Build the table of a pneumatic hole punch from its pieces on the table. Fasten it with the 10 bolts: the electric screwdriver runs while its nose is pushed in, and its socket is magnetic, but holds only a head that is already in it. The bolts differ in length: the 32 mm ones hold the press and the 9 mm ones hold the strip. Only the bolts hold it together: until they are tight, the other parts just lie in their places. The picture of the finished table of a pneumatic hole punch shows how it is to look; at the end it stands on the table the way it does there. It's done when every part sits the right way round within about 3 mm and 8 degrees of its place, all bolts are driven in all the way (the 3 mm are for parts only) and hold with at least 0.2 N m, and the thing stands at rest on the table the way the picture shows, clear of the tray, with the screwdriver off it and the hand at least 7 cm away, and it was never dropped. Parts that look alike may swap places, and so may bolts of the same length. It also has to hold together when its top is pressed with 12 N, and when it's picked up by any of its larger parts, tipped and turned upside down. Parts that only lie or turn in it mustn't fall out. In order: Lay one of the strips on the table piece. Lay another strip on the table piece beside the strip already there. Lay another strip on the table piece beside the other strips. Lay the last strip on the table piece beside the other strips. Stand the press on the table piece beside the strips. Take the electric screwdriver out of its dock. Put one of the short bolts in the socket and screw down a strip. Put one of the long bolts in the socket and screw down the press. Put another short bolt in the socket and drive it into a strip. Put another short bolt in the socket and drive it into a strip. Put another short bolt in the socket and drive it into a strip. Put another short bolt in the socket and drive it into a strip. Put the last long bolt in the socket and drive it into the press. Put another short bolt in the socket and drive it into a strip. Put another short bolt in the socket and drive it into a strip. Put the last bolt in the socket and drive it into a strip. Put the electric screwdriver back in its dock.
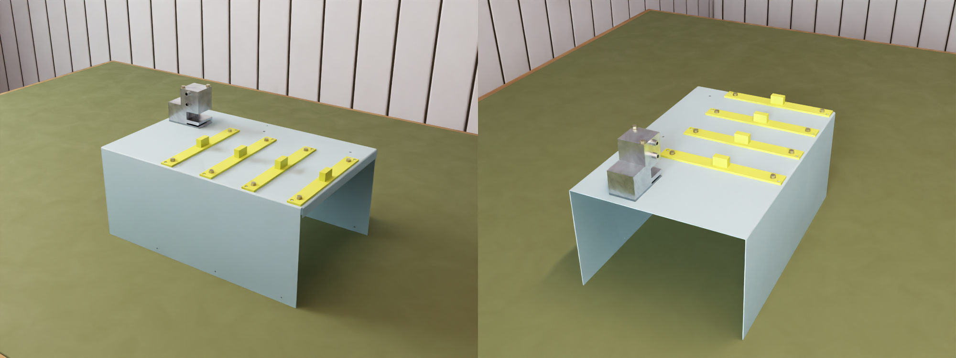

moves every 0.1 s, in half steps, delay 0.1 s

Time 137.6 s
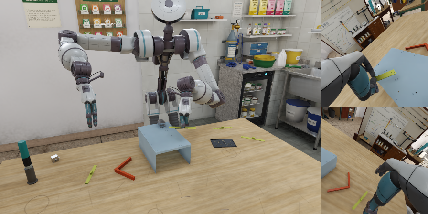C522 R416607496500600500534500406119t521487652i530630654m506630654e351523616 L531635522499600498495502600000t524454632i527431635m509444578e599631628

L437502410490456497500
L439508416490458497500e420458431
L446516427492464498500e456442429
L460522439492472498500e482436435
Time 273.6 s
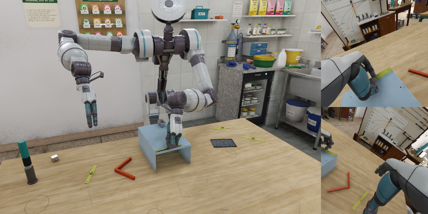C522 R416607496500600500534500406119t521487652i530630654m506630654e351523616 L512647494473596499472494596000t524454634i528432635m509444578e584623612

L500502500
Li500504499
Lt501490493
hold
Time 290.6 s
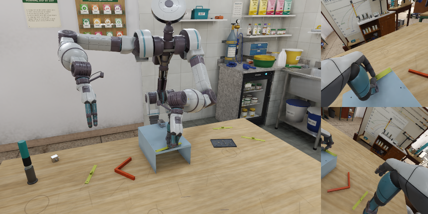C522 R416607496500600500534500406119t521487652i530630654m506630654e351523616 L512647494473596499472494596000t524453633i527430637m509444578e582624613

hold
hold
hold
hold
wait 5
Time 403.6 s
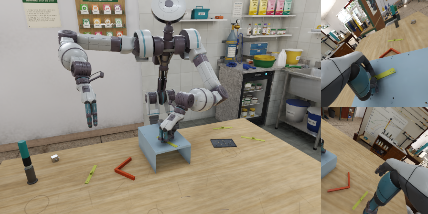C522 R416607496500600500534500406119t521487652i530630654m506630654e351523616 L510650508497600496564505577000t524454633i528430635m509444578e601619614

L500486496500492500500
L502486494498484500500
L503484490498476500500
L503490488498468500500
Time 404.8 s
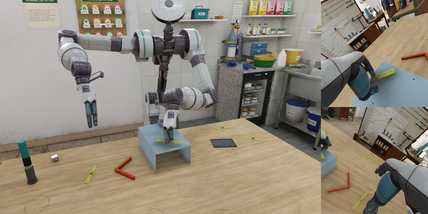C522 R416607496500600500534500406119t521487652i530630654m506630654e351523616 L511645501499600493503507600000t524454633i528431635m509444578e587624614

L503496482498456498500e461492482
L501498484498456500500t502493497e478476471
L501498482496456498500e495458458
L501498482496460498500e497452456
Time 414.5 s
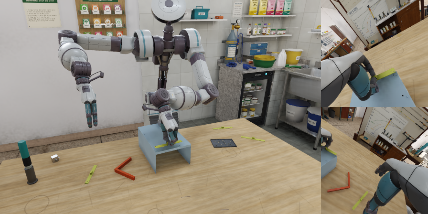C522 R416607496500600500534500406119t521487652i530630654m506630654e351523616 L513644494504600491450510586000t525454633i527430635m509444578e580611601

hold
hold
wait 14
Le508490494
L500502500e513484491
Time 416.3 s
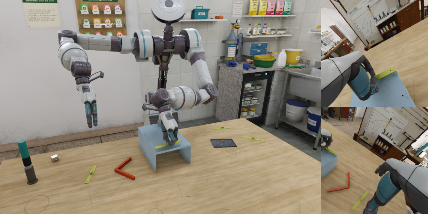C522 R416607496500600500534500406119t521487652i530630654m506630654e351523616 L513644494504600491450510586000t525454633i527430635m509444578e580611601

L502504498e515482489
L502510500
L502512500502502502500e510496499
L500514500
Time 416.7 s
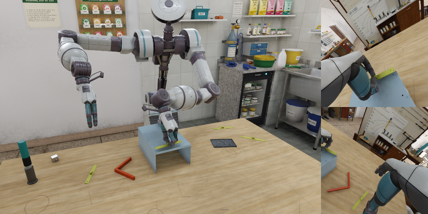C522 R416607496500600500534500406119t521487652i530630654m506630654e351523616 L513645494504600491450510586000t525454633i527430635m509444578e582609599

L502514500500502502500
L500516502
L500512500
L500508500
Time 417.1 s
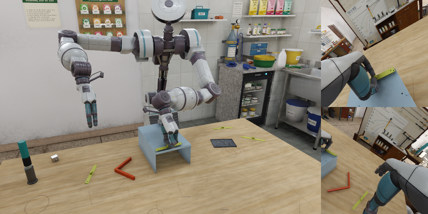C522 R416607496500600500534500406119t521487652i530630654m506630654e351523616 L513648494503600491451509587000t525454633i527430635m509444578e583609600

L500506500
L500502500
hold
hold
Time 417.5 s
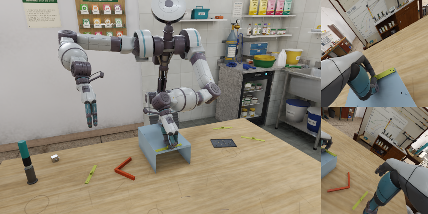C522 R416607496500600500534500406119t521487652i530630654m506630654e351523616 L513649494503600491451509587000t525454633i527430635m509444578e583610601

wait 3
Lt502493497
hold
hold
L500502500
hold
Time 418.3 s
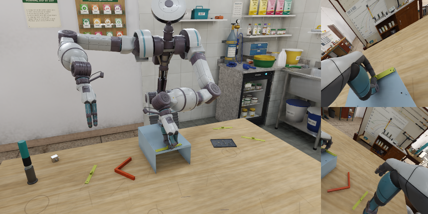C522 R416607496500600500534500406119t521487652i530630654m506630654e351523616 L513649494503600491451509587000t525454633i527430635m509444578e583610600

hold
L500502500
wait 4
Le481528517
hold
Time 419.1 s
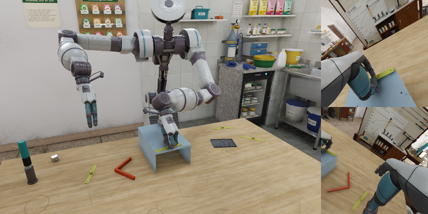C522 R416607496500600500534500406119t521487652i530630654m506630654e351523616 L513649494503600491451509587000t525454633i527430635m509444578e583610601

Lt501493497
L502498496e508488494
Le513482491
L502500500e517482489
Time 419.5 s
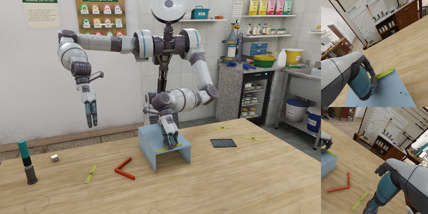C522 R416607496500600500534500406119t521487652i530630654m506630654e351523616 L513650494503600491451509587000t525454633i527430635m509444578e581613602

L500500504
L498500506
hold
L500500500
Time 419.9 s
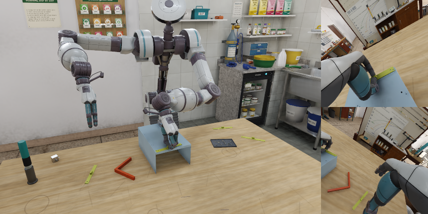C522 R416607496500600500534500406119t521487652i530630654m506630654e351523616 L513650495503600491451509587000t525454633i527430635m509444578e583611601

L500500496
L502502494
L500502496
L500500500
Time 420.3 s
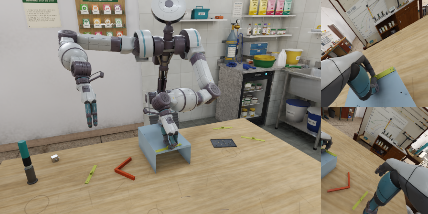C522 R416607496500600500534500406119t521487652i530630654m506630654e351523616 L513650494503600491451509587000t525454633i527430635m509444578e583611601

L496500504
hold
hold
hold
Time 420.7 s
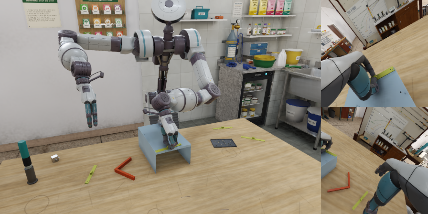C522 R416607496500600500534500406119t521487652i530630654m506630654e351523616 L512650494503600491451509587000t525454633i527430635m509444578e583611601

L500500498
L500500496i501507497
hold
hold
L500500502
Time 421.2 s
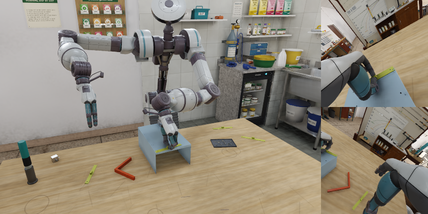C522 R416607496500600500534500406119t521487652i530630654m506630654e351523616 L512650494503600491451509587000t525454633i527430635m509444578e582611601

L498502504
L500502504e506496500
hold
L504502498
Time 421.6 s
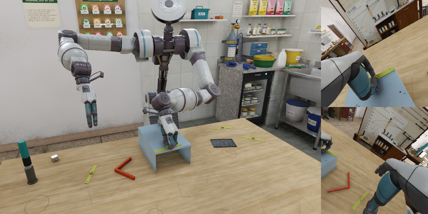C522 R416607496500600500534500406119t521487652i530630654m506630654e351523616 L512650494503600491451509586000t525454633i527430635m509444578e583611601

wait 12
Lt500493496
hold
hold
hold
hold
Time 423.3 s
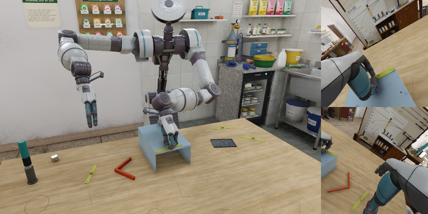C522 R416607496500600500534500406119t521487652i530630654m506630654e351523616 L513650494503600491451509587000t525454633i527430635m509444578e583610601

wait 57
Lt499493497
hold
hold
hold
hold
hold
hold
hold
hold
hold
hold
hold
hold
hold
L500500500
hold
L500496500
L500494500
L500492500
hold
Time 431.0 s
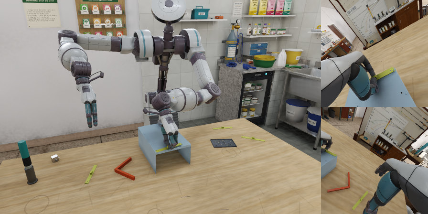C522 R416607496500600500534500406119t521487652i530630654m506630654e351523616 L513649494503600491451509587000t524454633i527430635m509444578e583610601

Lt501493497
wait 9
Lt502493497
hold
hold
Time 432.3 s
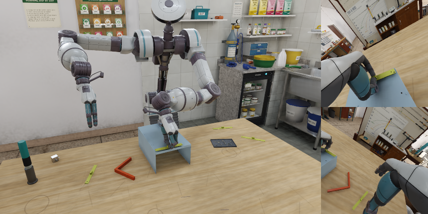C522 R416607496500600500534500406119t521487652i530630654m506630654e351523616 L513649494503600491451509587000t524453633i527430636m509444578e583610600

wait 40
Lt502493497
hold
hold
hold
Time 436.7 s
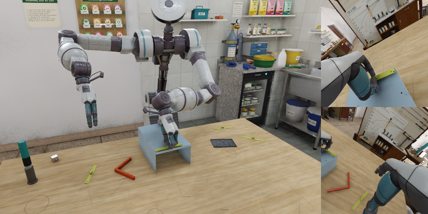C522 R416607496500600500534500406119t521487652i530630654m506630655e351523616 L513649494503600491451509587000t524453633i527430636m509444578e583610600

hold
hold
hold
hold
hold
hold
hold
hold
hold
hold
hold
hold
hold
hold
hold
hold
hold
hold
hold
hold
hold
hold
hold
hold
hold
hold
hold
hold
hold
Lt502493497
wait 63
Li501507496
hold
hold
hold
hold
hold
hold
hold
hold
hold
hold
hold
hold
hold
hold
hold
hold
Lt502493497
hold
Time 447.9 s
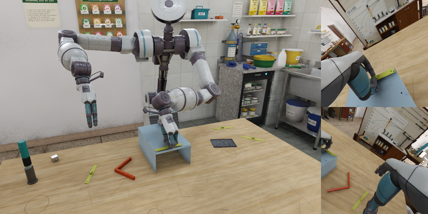C522 R416607496500600500534500406119t521487652i530630654m506630654e351523616 L513649494503600491451509587000t525453633i527430635m509444578e583610600

hold
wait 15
L500502500498502500500
hold
L500502500
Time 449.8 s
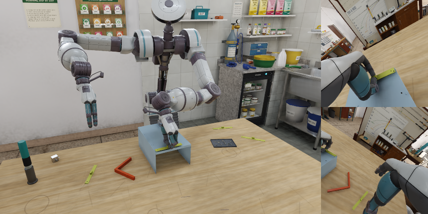C522 R416607496500600500534500406119t521487652i530630654m506630654e351523616 L513649494503600491451509587000t525454633i527430635m509444578e583610601

hold
hold
L500502500
hold
hold
